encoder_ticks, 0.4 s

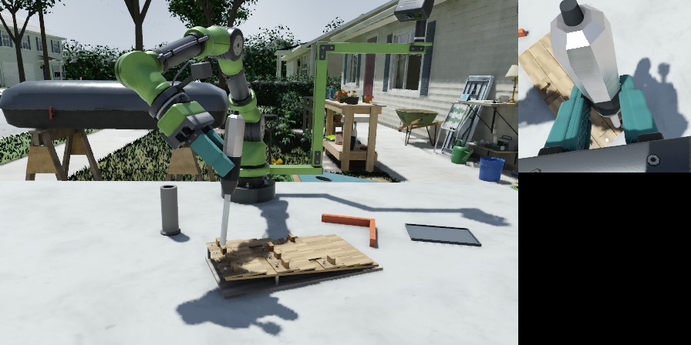R joints 13 40 -13 69 21 105 36, 523 -33 218, 17 70 -69, 97 -24 0, 30. Camera 1157 4 359, -97 2 -24, 2 100 1
2199,2500,1897,2833,2288,3240,2453,30

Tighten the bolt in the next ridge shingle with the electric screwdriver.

2247,2541,1923,2815,2326,3273,2403,1
